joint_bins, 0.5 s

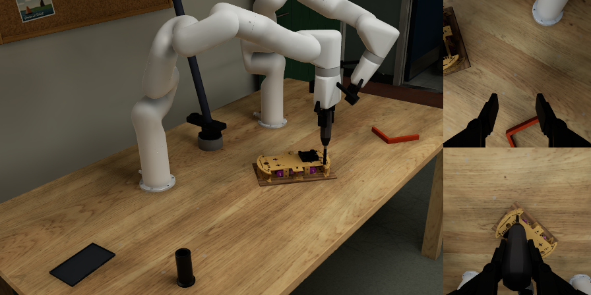R joints 29 22 16 91 -6 67 45, 486 62 218, 0 1 -100, 2 -100 -1, 33. L joints 75 16 -94 122 19 87 1, 400 381 190, -39 -22 -89, -49 87 0, 60. Camera 1227 -1187 815, -63 64 -44, 73 68 -6

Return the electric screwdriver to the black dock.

128 128 128 128 127 129 127 0 128 128 128 128 128 128 128 171
